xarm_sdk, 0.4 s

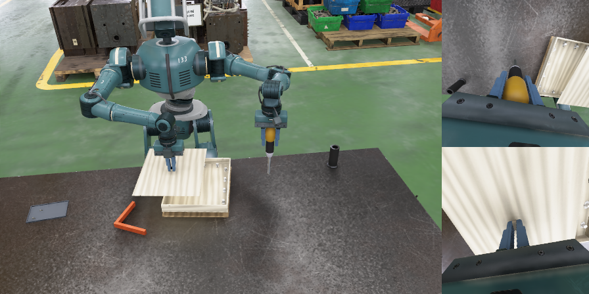R 455 -8 122, 0 0 -100, 13 99 0, 7. L 546 367 269, 0 -1 -100, -18 -98 1, 36. Base. Camera 1720 136 1035, -84 4 -55, 7 100 -4
right.set_servo_cartesian([454.7, -8.3, 122.2, -179.8, 0.1, 172.6])
right.set_gripper_position(53)
left.set_servo_cartesian([545.9, 367.3, 269.2, 179.7, -0.2, -10.5])
left.set_gripper_position(277)
base.move(0.0, 0.0, 0.0)

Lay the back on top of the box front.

right.set_servo_cartesian([457.8, 78.8, 106.2, -179.8, 0.1, 173.1])
right.set_gripper_position(0)
left.set_servo_cartesian([545.4, 366.9, 270.4, 179.7, -0.3, -10.5])
left.set_gripper_position(1)
base.move(0.0, -0.1, 0.0)
